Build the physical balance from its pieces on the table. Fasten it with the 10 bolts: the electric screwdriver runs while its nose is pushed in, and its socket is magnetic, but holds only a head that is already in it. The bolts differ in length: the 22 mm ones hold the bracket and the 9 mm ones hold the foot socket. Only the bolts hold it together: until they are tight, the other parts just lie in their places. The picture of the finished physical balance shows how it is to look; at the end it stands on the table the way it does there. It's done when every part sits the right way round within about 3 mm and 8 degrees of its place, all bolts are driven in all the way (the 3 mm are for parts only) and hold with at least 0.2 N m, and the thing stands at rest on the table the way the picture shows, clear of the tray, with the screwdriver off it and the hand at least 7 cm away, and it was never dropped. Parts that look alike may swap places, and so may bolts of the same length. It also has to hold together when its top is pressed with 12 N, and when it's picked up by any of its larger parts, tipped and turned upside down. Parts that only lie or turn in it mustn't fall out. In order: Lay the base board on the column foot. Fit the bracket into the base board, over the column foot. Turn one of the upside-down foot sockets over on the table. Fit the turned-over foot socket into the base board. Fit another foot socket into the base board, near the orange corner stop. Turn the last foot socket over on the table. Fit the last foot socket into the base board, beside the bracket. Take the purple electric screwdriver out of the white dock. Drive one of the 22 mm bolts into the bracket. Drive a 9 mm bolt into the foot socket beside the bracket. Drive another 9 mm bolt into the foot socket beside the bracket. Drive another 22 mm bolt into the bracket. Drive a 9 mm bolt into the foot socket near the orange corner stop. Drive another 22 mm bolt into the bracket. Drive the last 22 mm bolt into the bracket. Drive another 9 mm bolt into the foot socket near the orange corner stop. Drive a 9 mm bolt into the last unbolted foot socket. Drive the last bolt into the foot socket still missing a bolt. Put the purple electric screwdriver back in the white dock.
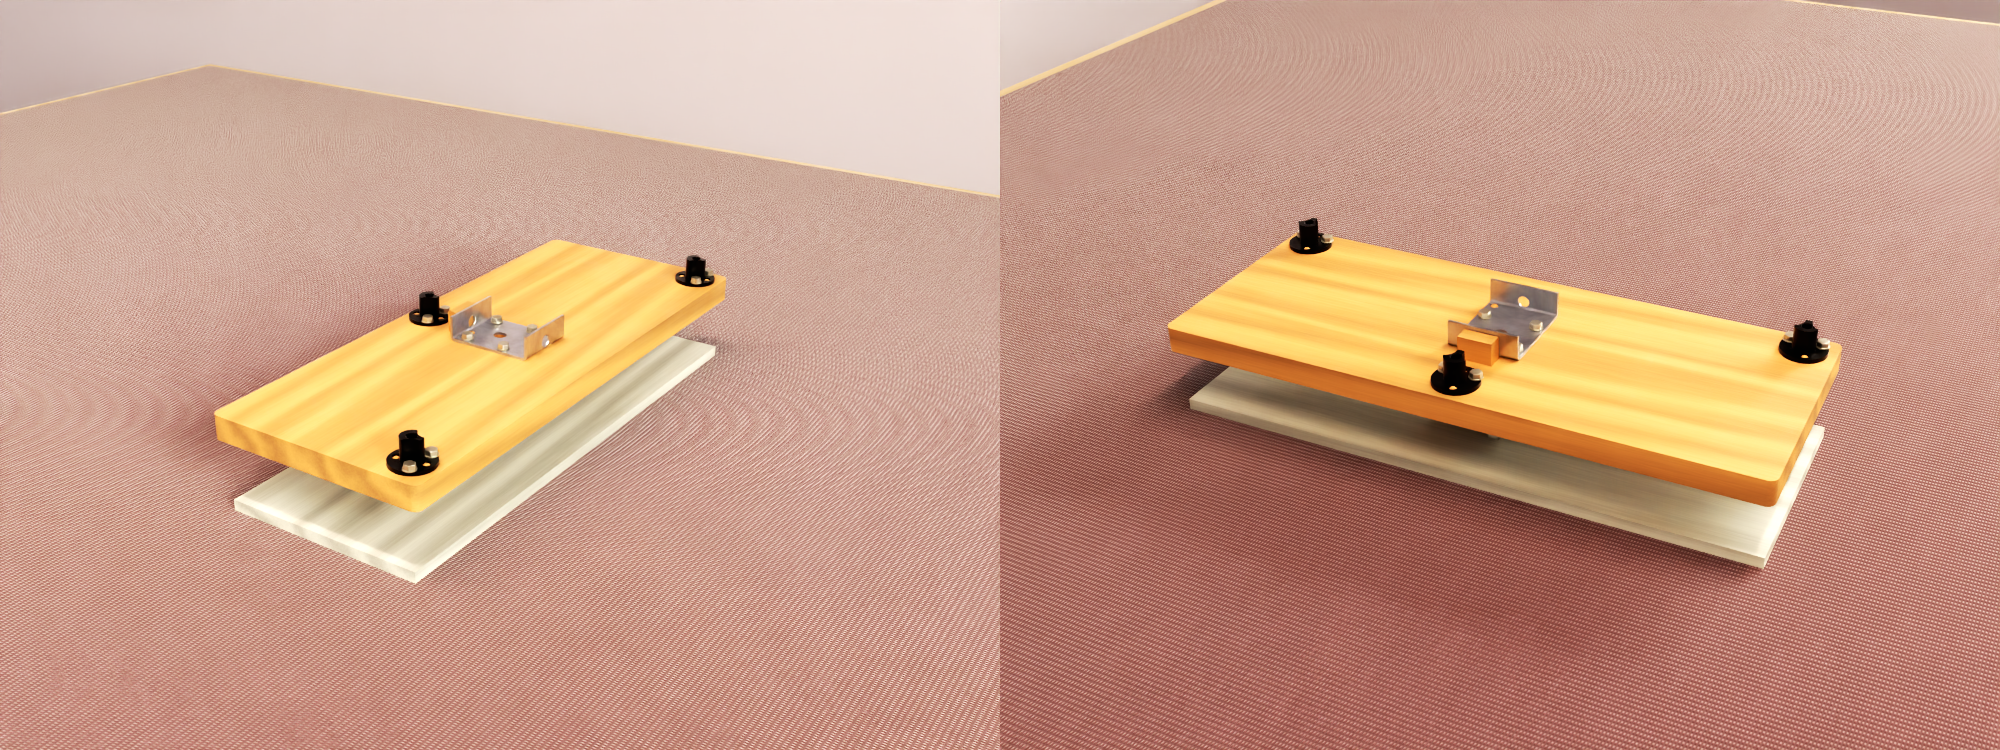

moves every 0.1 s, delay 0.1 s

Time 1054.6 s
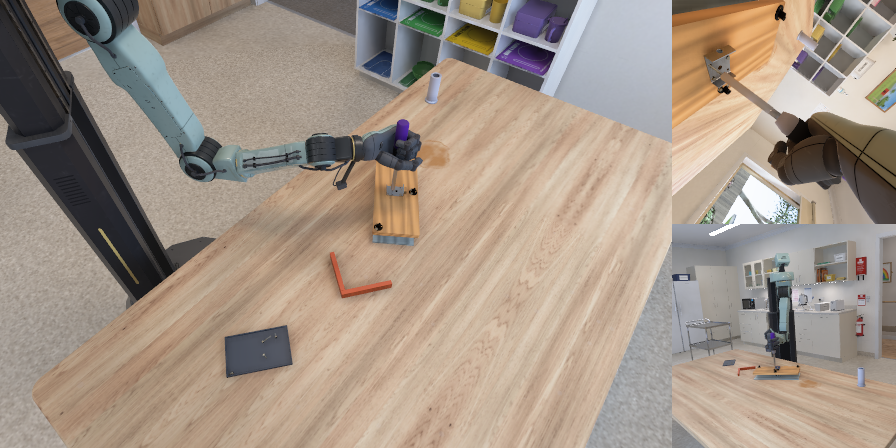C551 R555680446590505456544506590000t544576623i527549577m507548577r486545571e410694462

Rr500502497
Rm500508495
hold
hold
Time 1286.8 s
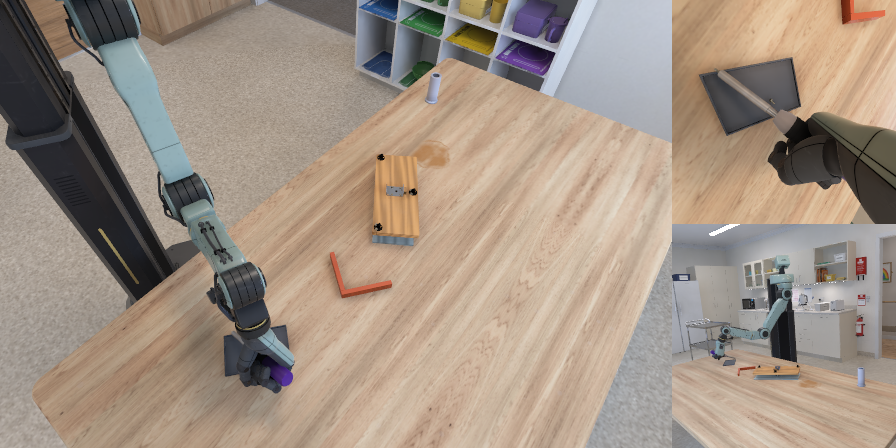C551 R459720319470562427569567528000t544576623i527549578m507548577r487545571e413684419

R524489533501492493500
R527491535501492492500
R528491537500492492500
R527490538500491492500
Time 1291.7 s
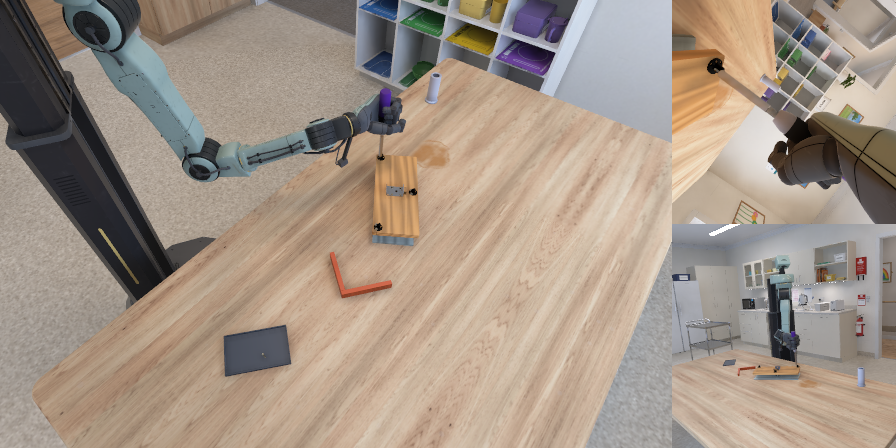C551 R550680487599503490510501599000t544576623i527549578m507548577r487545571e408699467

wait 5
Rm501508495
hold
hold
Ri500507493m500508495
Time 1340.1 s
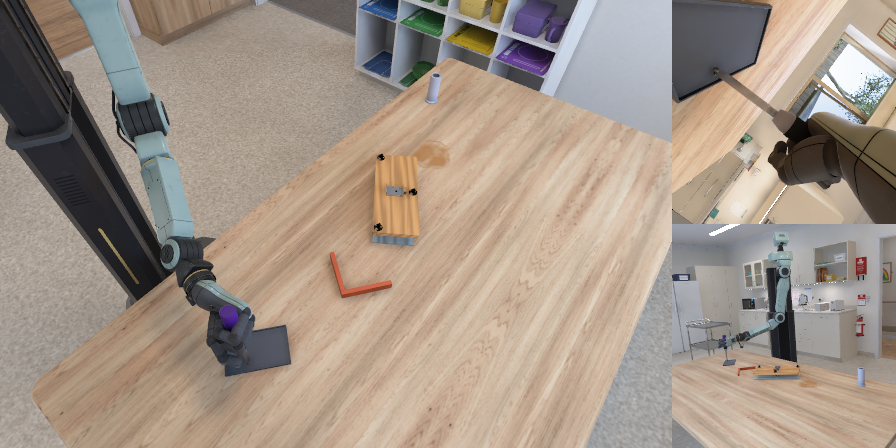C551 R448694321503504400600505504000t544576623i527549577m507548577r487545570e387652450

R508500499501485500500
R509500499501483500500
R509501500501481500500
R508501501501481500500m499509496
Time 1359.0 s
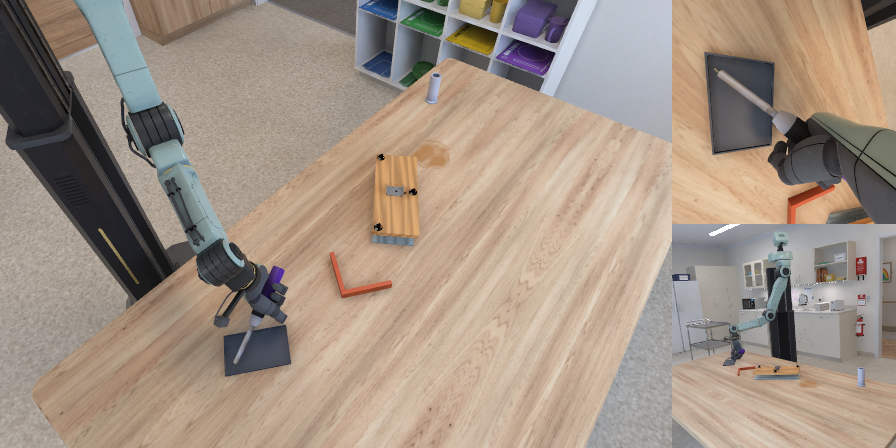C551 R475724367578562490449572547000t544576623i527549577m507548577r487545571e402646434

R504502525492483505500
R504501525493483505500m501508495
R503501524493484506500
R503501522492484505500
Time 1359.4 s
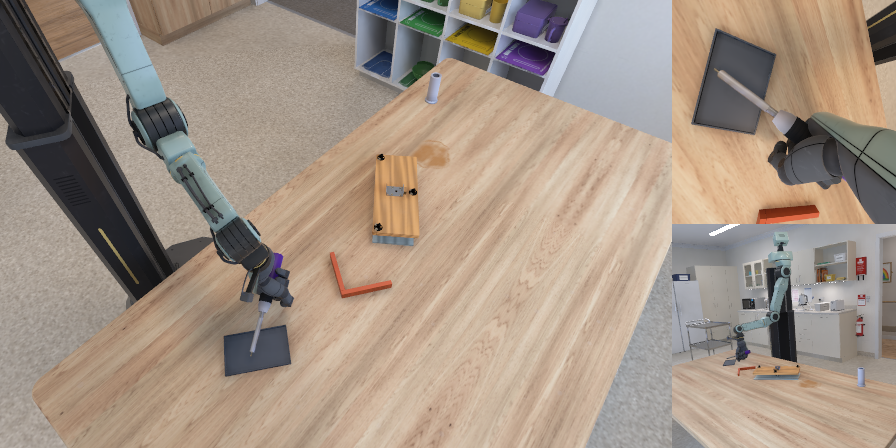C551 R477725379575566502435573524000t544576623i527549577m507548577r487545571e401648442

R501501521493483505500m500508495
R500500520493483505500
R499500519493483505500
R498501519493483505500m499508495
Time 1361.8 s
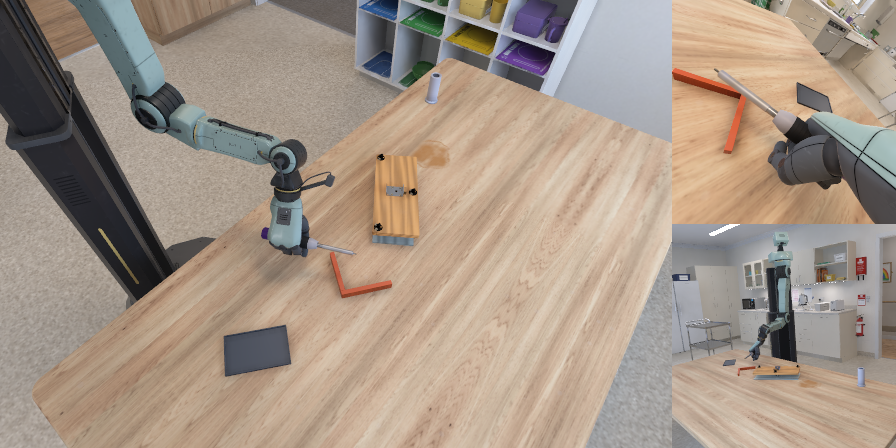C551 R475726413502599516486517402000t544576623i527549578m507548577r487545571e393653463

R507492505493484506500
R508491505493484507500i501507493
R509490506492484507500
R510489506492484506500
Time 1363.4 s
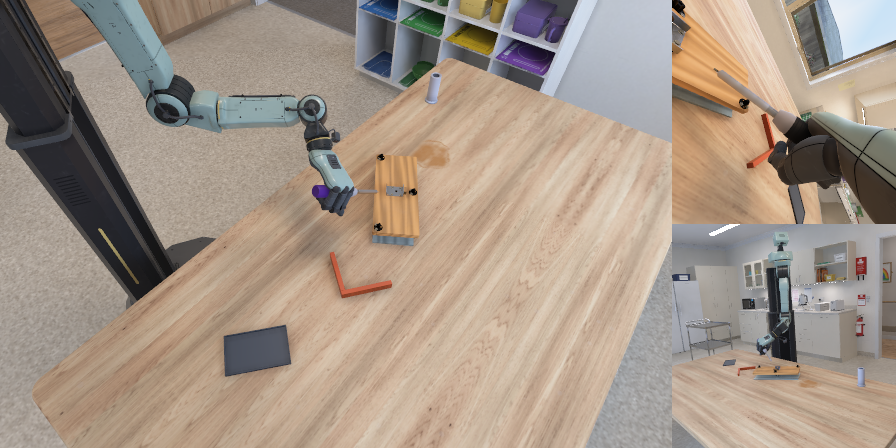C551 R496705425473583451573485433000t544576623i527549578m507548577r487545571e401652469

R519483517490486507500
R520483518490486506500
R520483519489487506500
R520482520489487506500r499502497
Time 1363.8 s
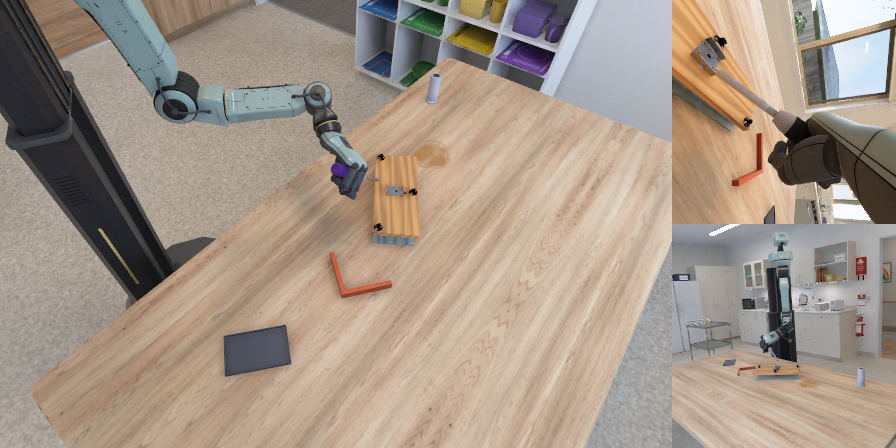C551 R505697432478570433587483454000t544576623i527549578m507548577r487545571e405651472

R520482522489487506500
R518484524489487506500
R519484527488487506500
R519485528488488506500
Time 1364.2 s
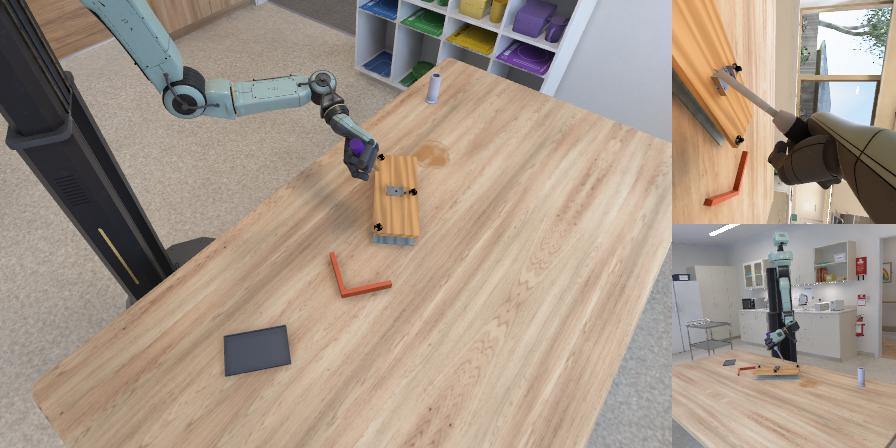C551 R514689442486554417596486475000t544576623i527549578m507548577r486545571e408650475

R520486529488488505500r500502497
R520486530487488505500
R518486531487489505500
R517486533487489505500
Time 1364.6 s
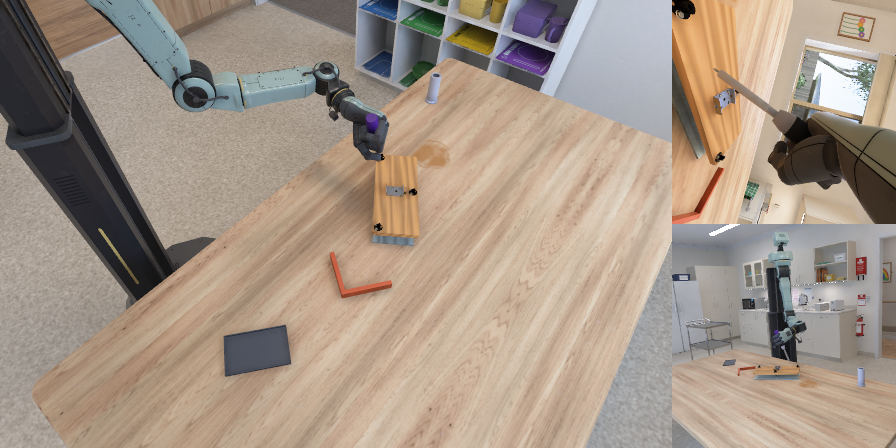C551 R523682454499535406600492495000t544576623i527549577m507548577r486545571e413648480

R516487534487488504500
R514489535487489504500r500502497
R511495535487490504500
R510500534488491503500
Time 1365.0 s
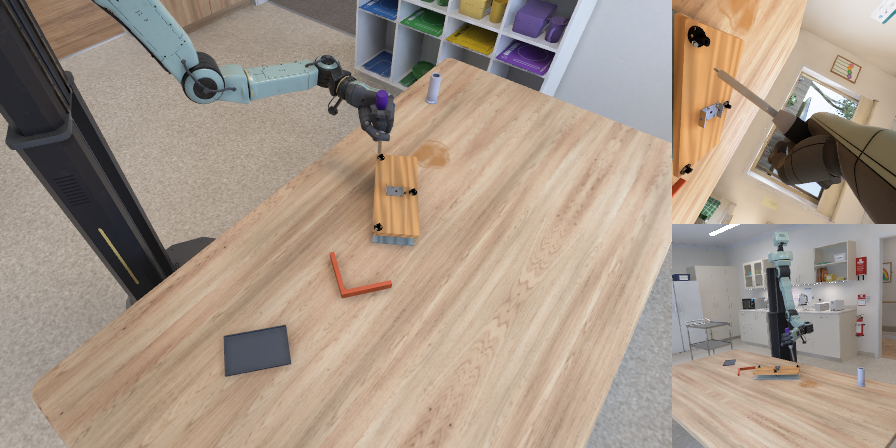C551 R530676469513514402599500513000t544576623i527549577m507548577r487545571e417645486

R509505528490492502500
R508507520493494501500
R504511510497497501500
R501511503
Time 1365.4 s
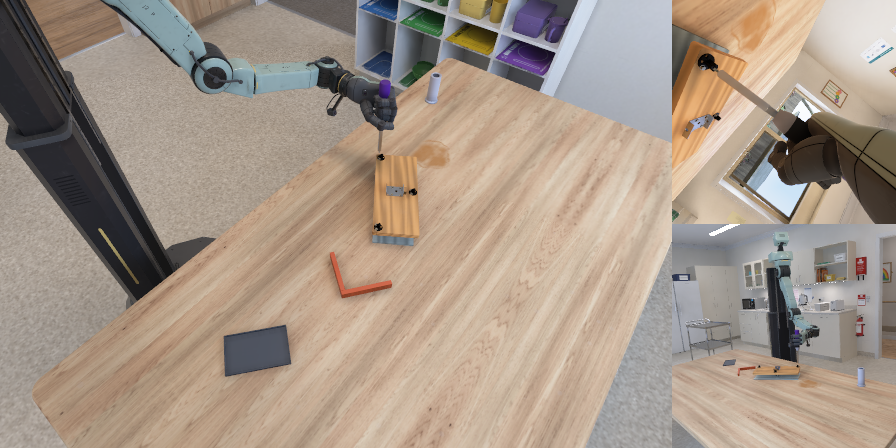C551 R534678480523500403597505523000t544576623i527549577m507548577r487545571e422642491

hold
R500501500
R500500500
hold
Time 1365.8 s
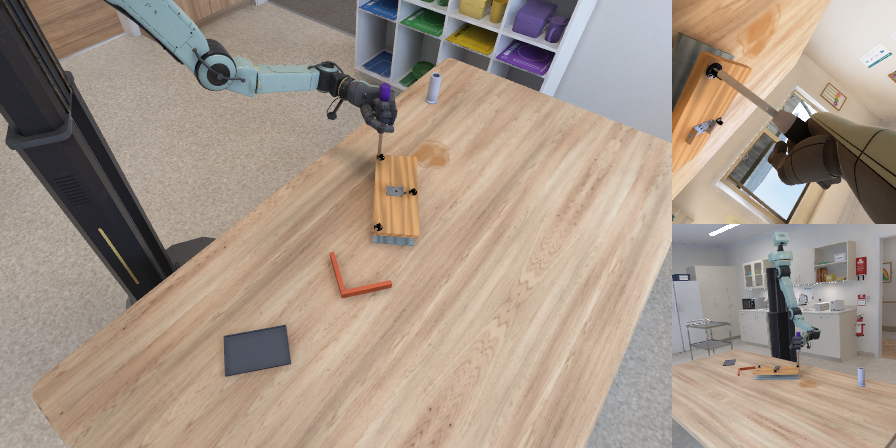C551 R534681481523500403597505523000t544576623i527549577m507548577r487545571e422642491

hold
hold
hold
R500499500501500500500
hold
Rr500502498
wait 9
Rm500508496
hold
hold
hold
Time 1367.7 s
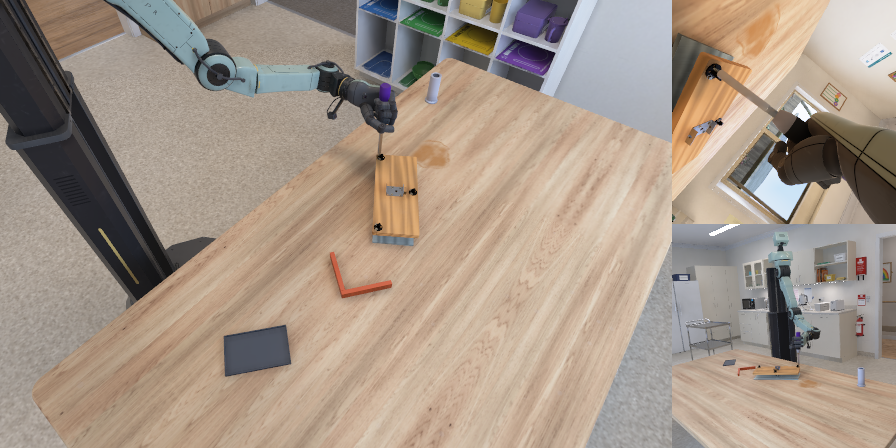C551 R534681481523500403597505523000t544576623i527549578m507548577r487545571e422642491

hold
hold
hold
Rm500508495r500501497
hold
hold
hold
hold
hold
hold
hold
hold
hold
Rr500502498
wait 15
Rr499502497
hold
hold
hold
Rr500502497
hold
hold
Ri500508493m499508495
hold
hold
Rr500502497
Rm500508495
hold
hold
hold
Ri501507493
hold
hold
hold
hold
hold
Rm501508495
Ri501507493
hold
Rm500508495r501502498
hold
hold
hold
Rr499502497
Rm499508495
hold
R500500500
R501500501
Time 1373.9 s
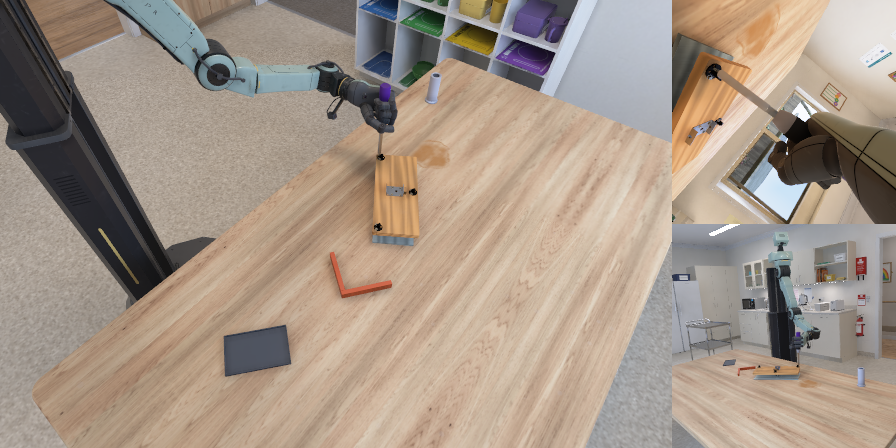C551 R534681481523500403597505523000t544576623i527549577m507548577r487545571e422642491

R502499501
R501499501
hold
hold
Rr500502498
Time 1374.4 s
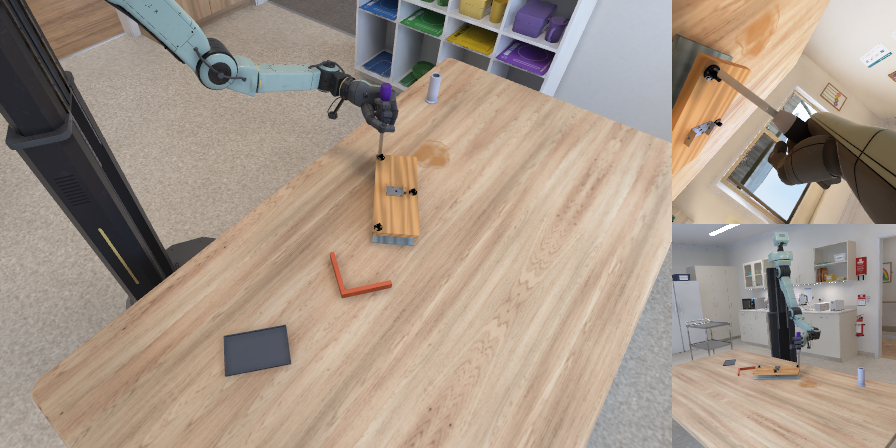C551 R535681481523500403597505523000t544576623i527549577m507548577r487545571e423642492

hold
R500502500
R500504500e500504500
R500504500
Rm500508495
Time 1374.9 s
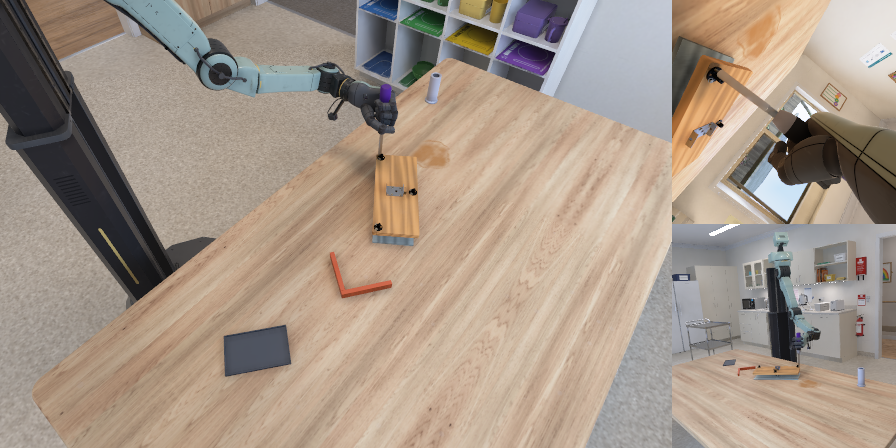C551 R535683481523500403597505523000t544576623i527549578m507548577r487545571e423643492

hold
hold
Rr500502497
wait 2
R500499501
R499499502
R499500502
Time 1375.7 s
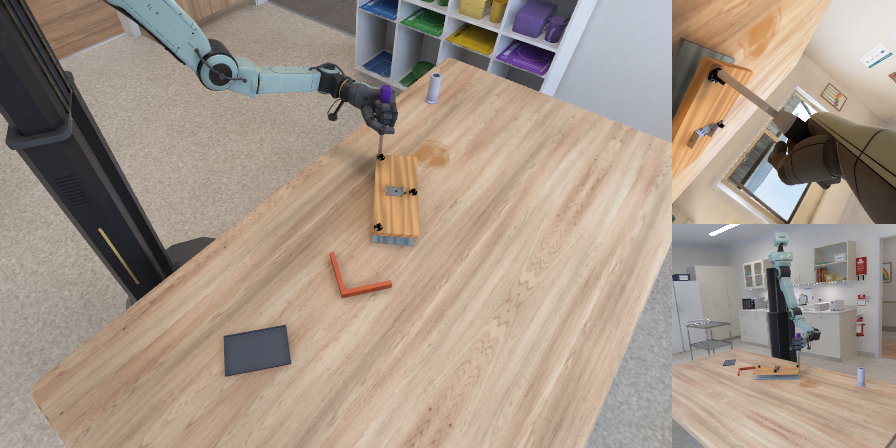C551 R535682481523500403597505523000t544576623i527549578m507548577r487545571e423642492

R500501501
hold
R500501500
hold
hold
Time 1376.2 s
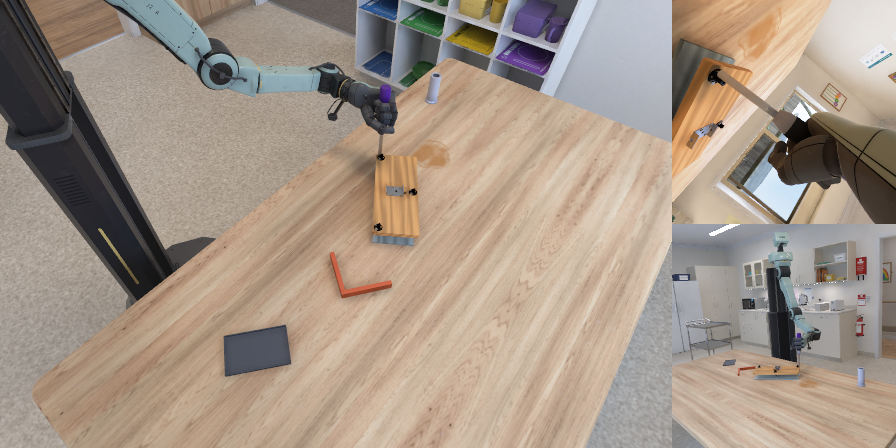C551 R535683481523500403597505523000t544576623i527549578m507548577r487545571e423642492

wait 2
R501500499r499502498
R502500497m500509496
R501499499
R500499503500500500500
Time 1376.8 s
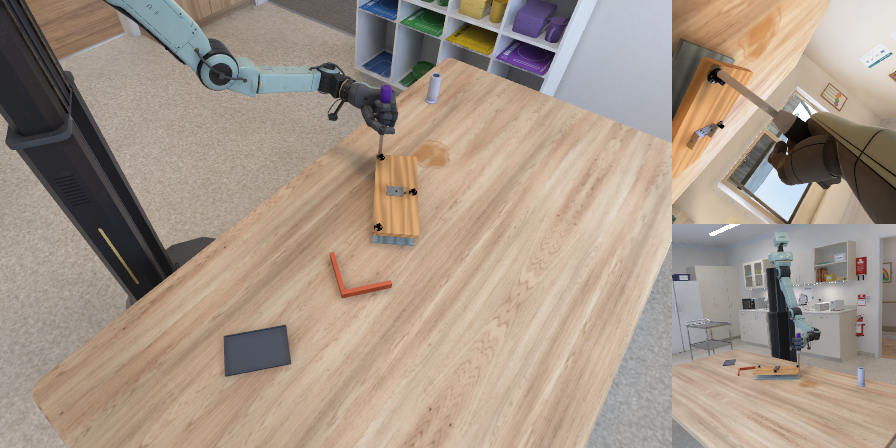C551 R535683481523501403597505523000t544576623i527549578m507548578r486545571e423642492

R498499502
R497499498
R500500498
R504500500m500508495r500502497
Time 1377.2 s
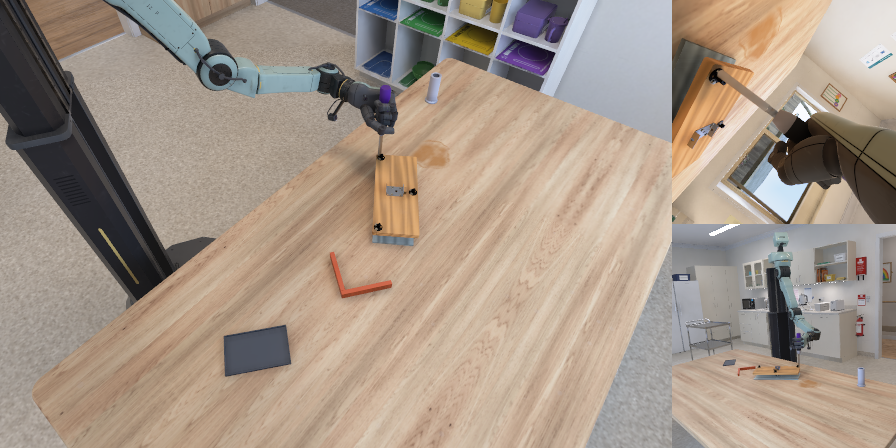C551 R535683481523501403597505523000t544576623i527549578m507549578r486545571e423643492

R503500501
R499500500
R498500500500500500500r501501497
hold
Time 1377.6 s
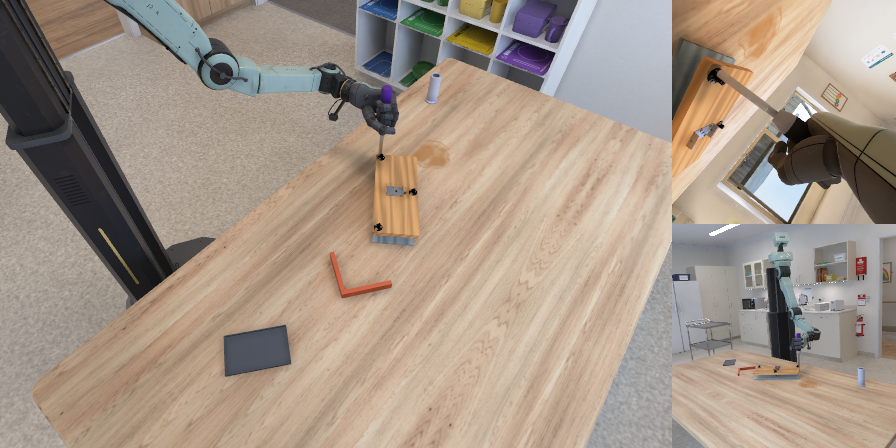C551 R535683481523501403597505523000t544576623i527549578m507548577r486545571e423642492

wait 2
Rm500508495
hold
R500501499
R500502499499500500500
R500503500r499502497
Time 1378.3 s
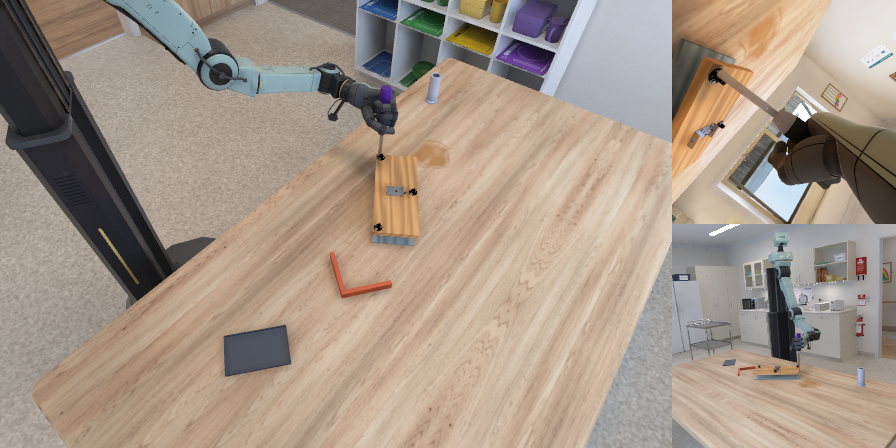C551 R535683481523501403597506523000t544576623i527549577m507548577r487545571e424642492

R500503500498500500500
R500503500
hold
hold
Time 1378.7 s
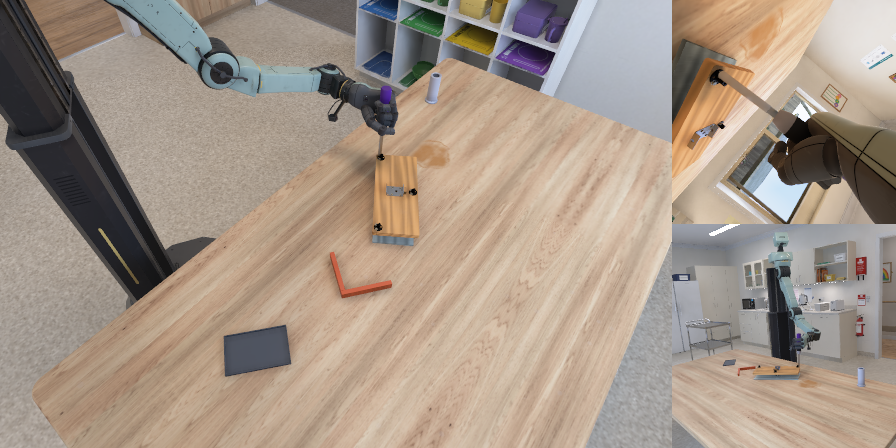C551 R535683481523500403597506523000t544576623i527549577m507548577r486545571e424642492

hold
hold
R499503499r500502497
hold
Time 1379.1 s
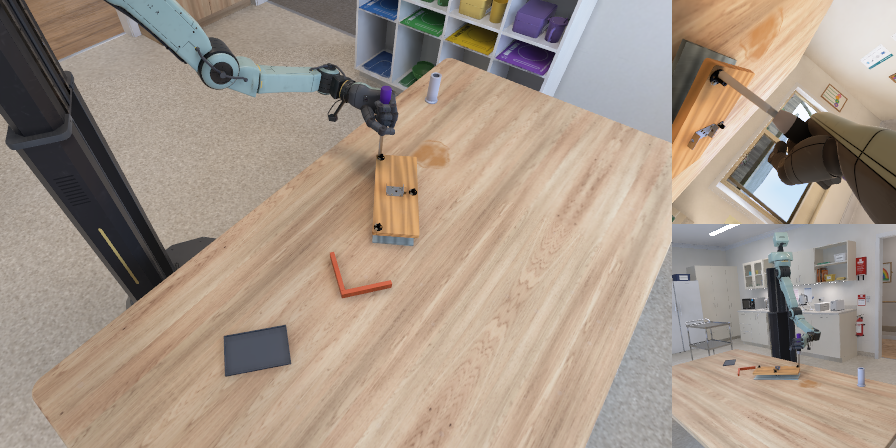C551 R535683481523500403597506523000t544576623i527549577m507548577r486545571e424642492

hold
hold
hold
hold
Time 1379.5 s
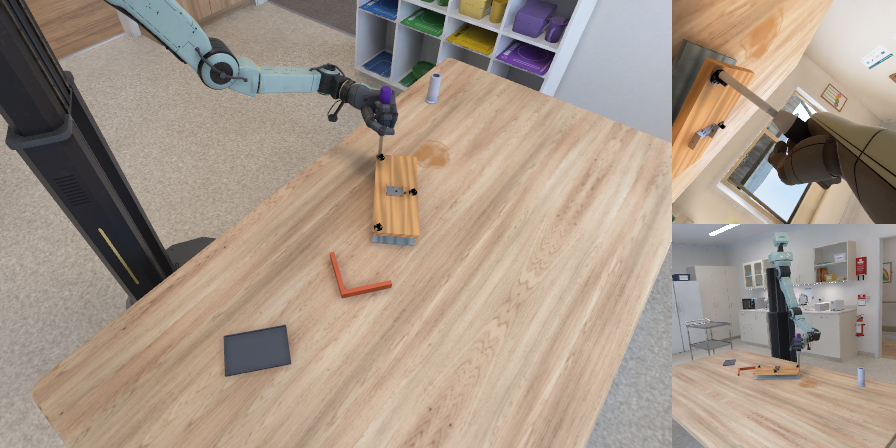C551 R535683481523500403597506523000t544576623i527549578m507548577r486545571e424642492

R500503500
Rr501502497
hold
hold
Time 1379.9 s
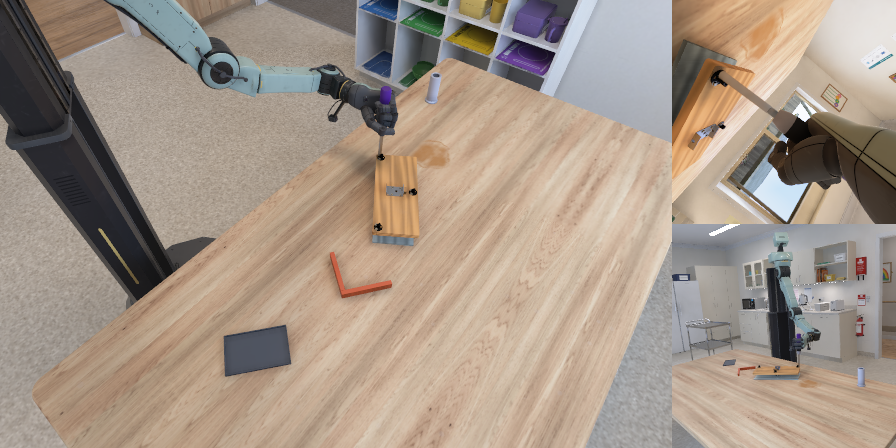C551 R535684481523500403597506523000t544576623i527549578m507548577r487545571e424642492

hold
hold
R499503499
Rr499502497
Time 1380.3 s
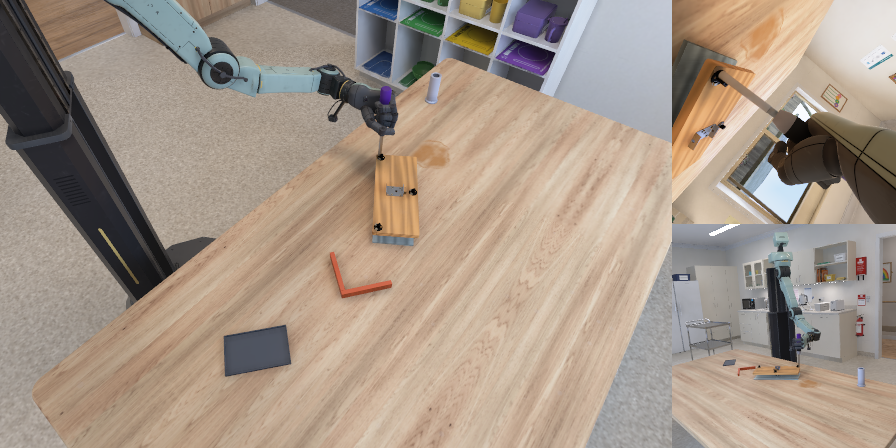C551 R535684481523500403597506523000t544576623i527549578m507548577r487545571e424642492

R500503499
hold
hold
R499503500
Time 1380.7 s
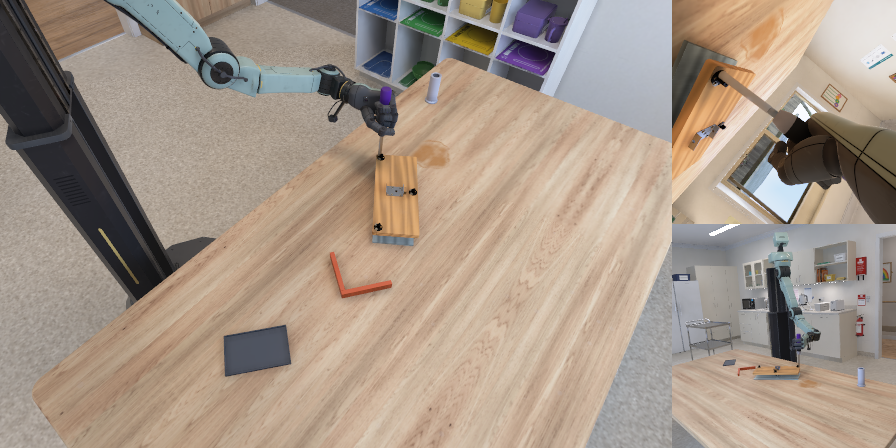C551 R535684481523500403597506523000t544576623i527549577m507548577r486545571e424642492

hold
Rr500502498
hold
hold
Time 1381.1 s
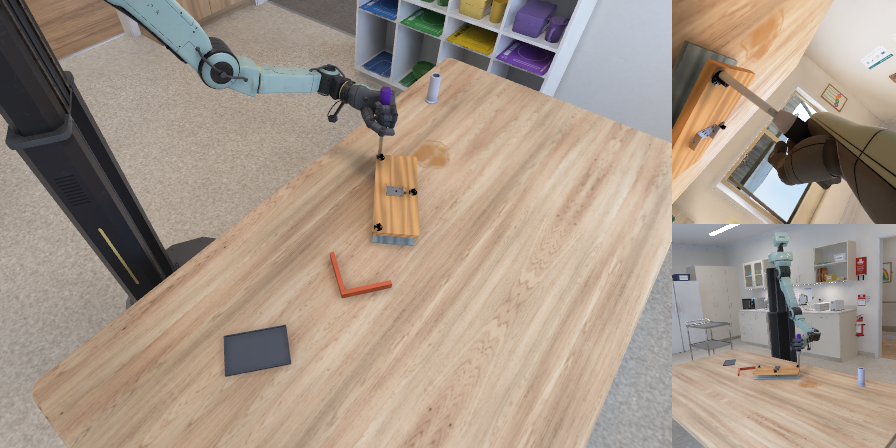C551 R535684481523500403597505523000t544576623i527549578m507548577r487545571e424642492

hold
R500503500
hold
hold
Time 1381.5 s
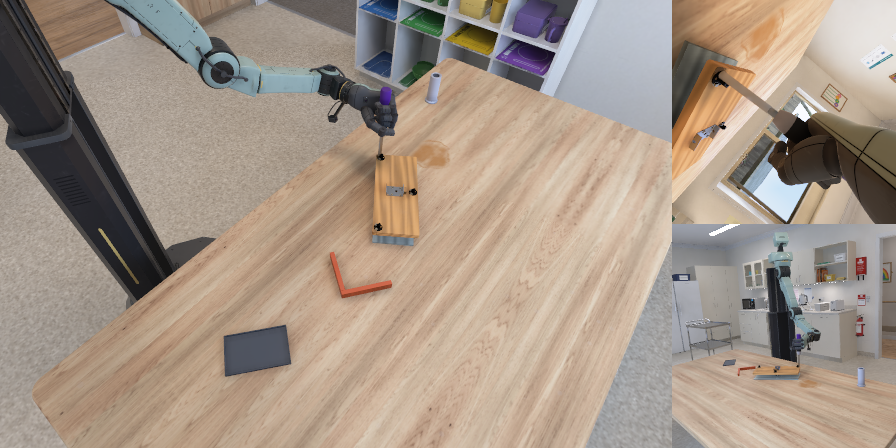C551 R535684481523500403597506523000t544576623i527549578m507548577r487545571e425642493

R500503500
hold
Rr500501497
hold
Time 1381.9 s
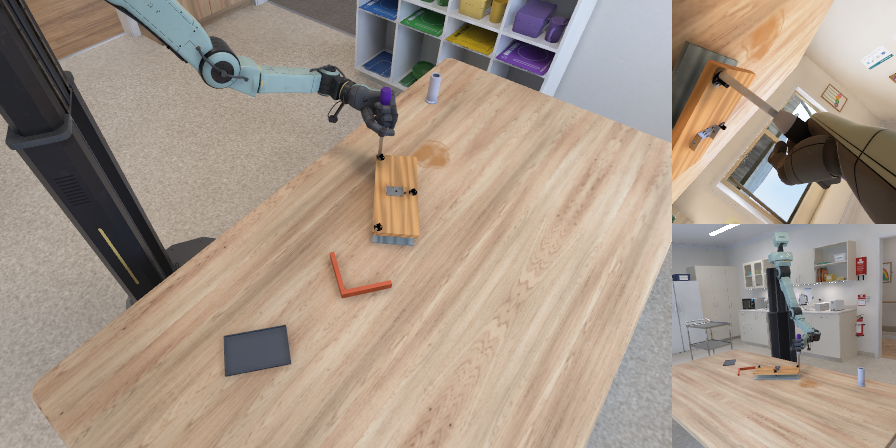C551 R535684481523500403597506523000t544576623i527549578m507548577r487545571e425641493

hold
hold
hold
hold
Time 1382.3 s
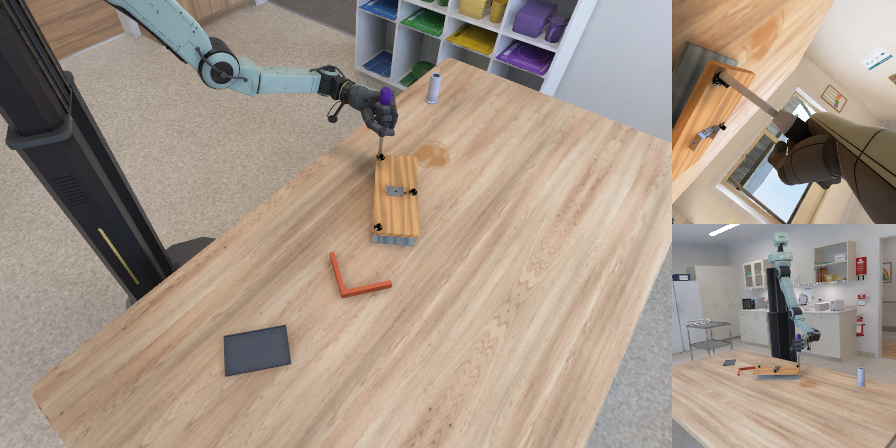C551 R535684481524500403597506524000t544576623i527549578m507548577r487545571e424642492

hold
hold
hold
hold
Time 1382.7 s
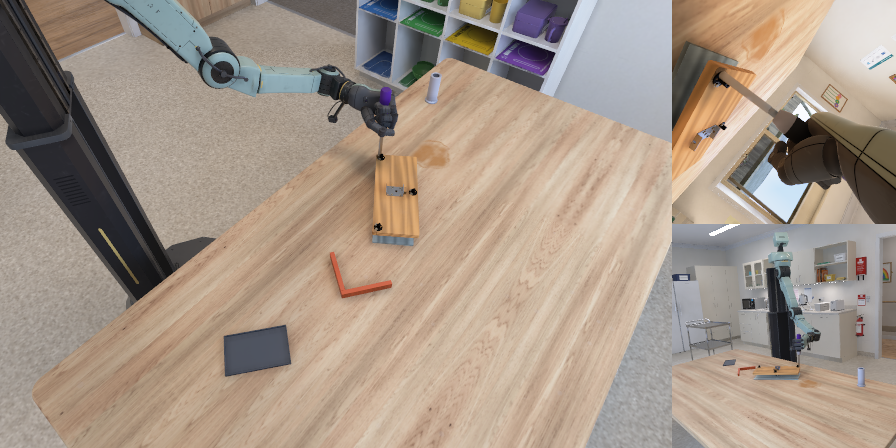C551 R535684481523500403597506523000t544576623i527549578m507548577r487545571e425642493

hold
hold
hold
Rm499508494
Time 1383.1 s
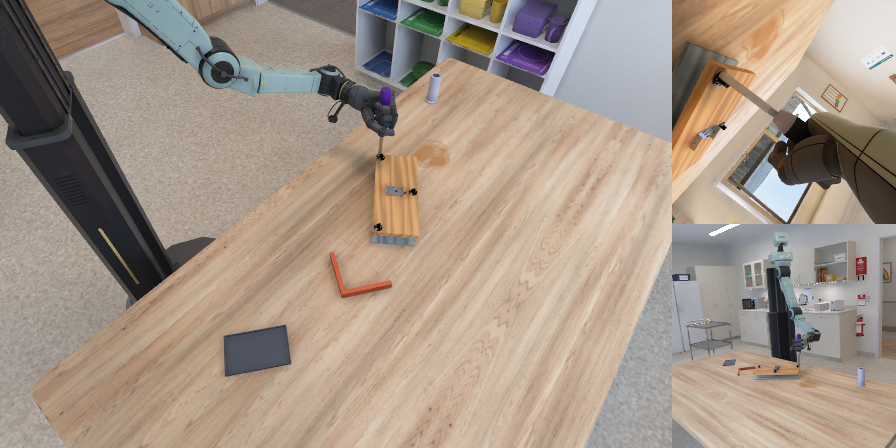C551 R535684481523500403597506523000t544576623i527549578m507548577r487545571e425642493

hold
Rr501502497
Rm500508495
hold
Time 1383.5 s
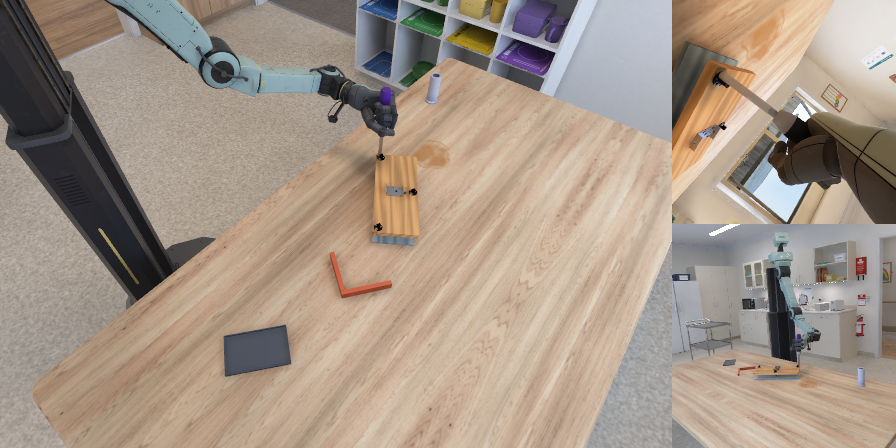C551 R535684481523500403597506523000t544576623i527549577m506548577r487545571e425641493

hold
hold
Rr500502497
hold
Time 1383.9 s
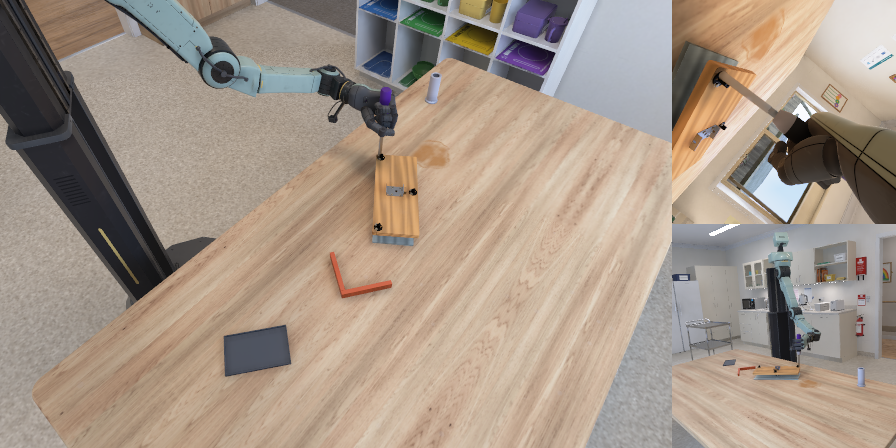C551 R535684481523500403597506523000t544576623i527549577m507548577r487545571e425641493

Rr499502497
hold
hold
hold
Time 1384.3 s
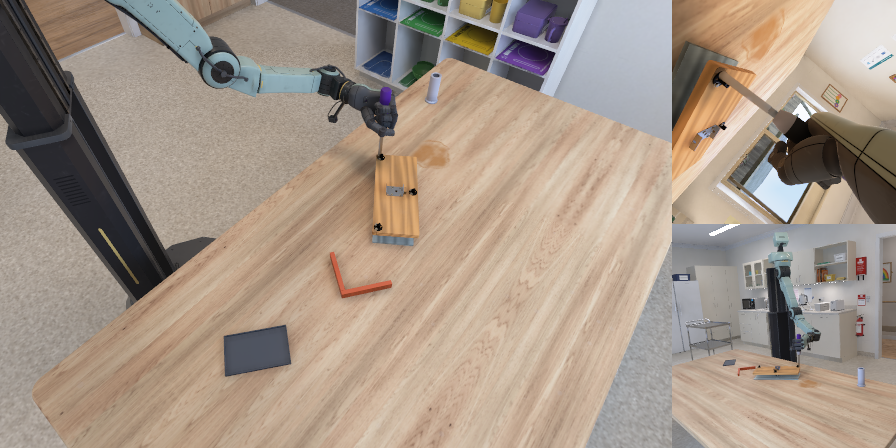C551 R535684481523500403597506523000t544576623i527549577m507548577r486545571e425641493

Ri501508494
Rm501508495r500502498
hold
hold
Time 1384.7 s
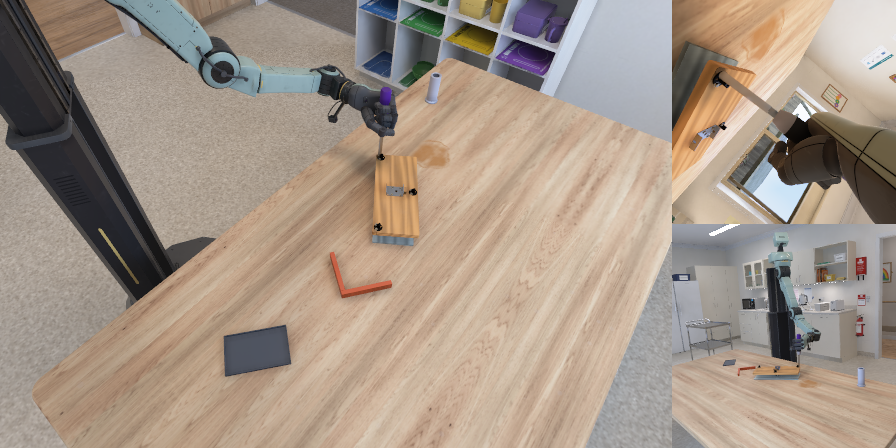C551 R535684481523500403597506523000t544576623i527549578m507548577r487545571e425642493

hold
Rm500508495
Rr500502497
Ri501507493
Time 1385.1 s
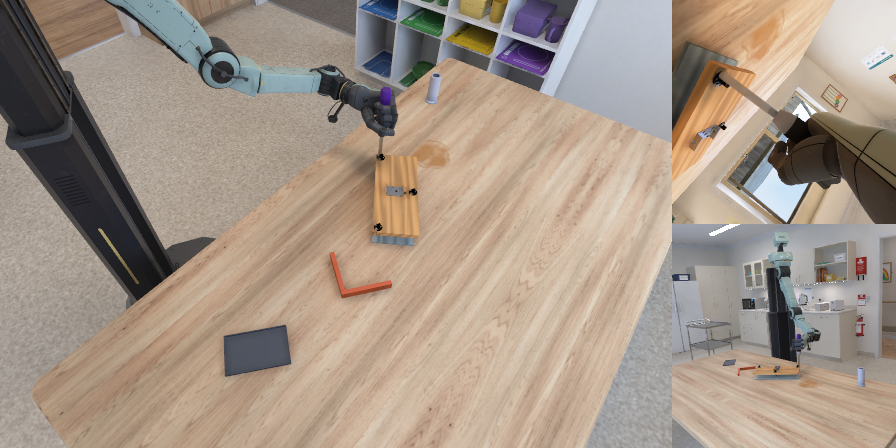C551 R535684481523500403597506523000t544576623i527549578m507548577r487545571e425642493

hold
hold
hold
Rm499508495
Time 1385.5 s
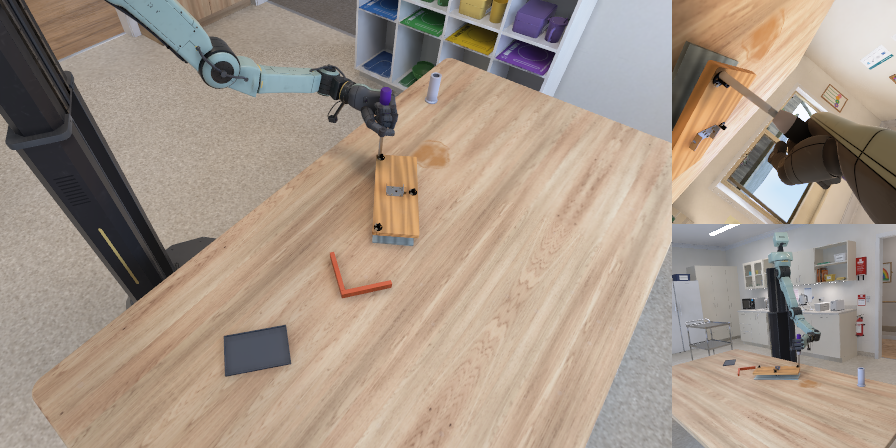C551 R535684481523500403597506523000t544576623i527549578m507548577r487545571e425642493

hold
hold
hold
Rm500508495
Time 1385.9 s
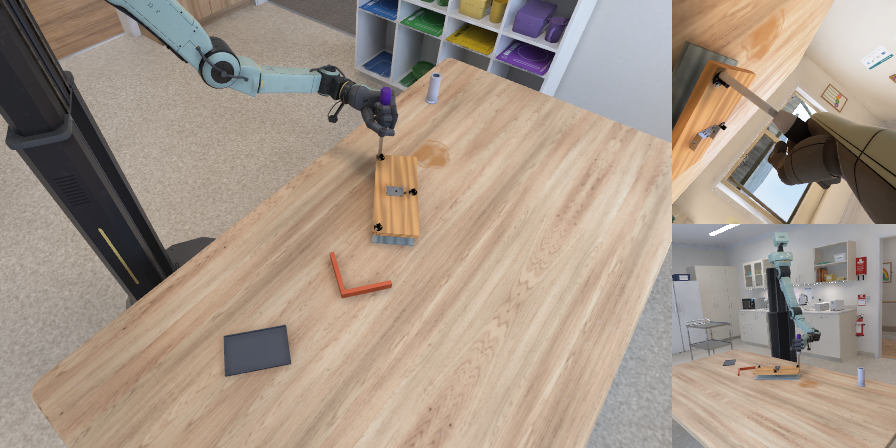C551 R535684481523500403597506523000t544576623i527549578m507548577r487545571e425641493

hold
hold
hold
hold
